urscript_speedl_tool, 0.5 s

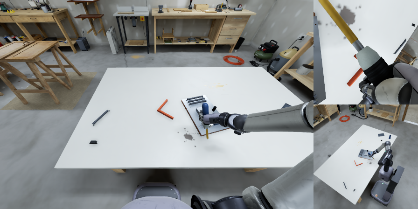R 266 496 352, 6 47 88, -92 36 -13, 0, tips 14 55 98, 18 61 105, 4 32 102, -10 43 100. Base. Head 0 50. Camera 1407, 0 76 65, 100 0 0

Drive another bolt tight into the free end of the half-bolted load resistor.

speedl(in_tool([-0.113, -0.009, 0.104, 0.02, -0.13, 0.08]), a=5)
rq_move(255)
set_thumb([0.000, 0.000, 0.000])
set_index([0.000, 0.000, 0.000])
set_middle([0.000, 0.000, 0.000])
set_ring([0.000, 0.000, 0.000])
set_base([0.000, 0.000, 0.000])
set_head([0.00, 0.00])
